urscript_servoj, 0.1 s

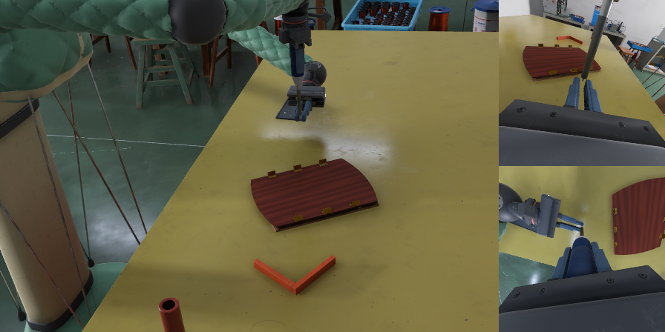R joints 86 0 -101 84 -94 79 -128, 700 283 1025, 0 0 -100, 55 -84 0, 36. L joints 28 53 -52 85 143 -63 75, 701 295 858, 0 -98 -22, -100 -1 0, 10. Torso joints 838. Camera 1040 -1172 1655, -28 80 -54, 96 28 -9
servoj([1.4961, 0.0036, -1.7596, 1.4738, -1.6351, 1.3719, -2.2338]) # right
rq_move(172) # right
servoj([0.4873, 0.9293, -0.9072, 1.4764, 2.4899, -1.0913, 1.3145]) # left
rq_move(232) # left
set_torso([0.838])

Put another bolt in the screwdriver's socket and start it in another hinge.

servoj([1.4987, 0.0175, -1.7580, 1.4799, -1.6327, 1.3739, -2.2161]) # right
rq_move(255) # right
servoj([0.4926, 0.9387, -0.9140, 1.4753, 2.4871, -1.0933, 1.3197]) # left
